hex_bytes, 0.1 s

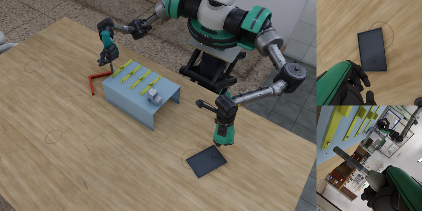R -250 752 829, -46 8 -89, 89 11 -45, 0, tips 15 53 119, 22 42 123, 5 36 118, -9 39 72, -22 38 69. L 266 908 565, 43 78 45, 31 -59 74, 2, tips 18 -35 106, 19 -60 108, 6 -43 74, -10 -41 66, -21 -39 59. Base. Camera 1013, -1 78 62, 100 1 0

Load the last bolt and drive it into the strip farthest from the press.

800800800800800800FFF8008008008008008008008008008008008008008008008147D87F787189965FFC6800800800800800800800800800800800800800800800800800800
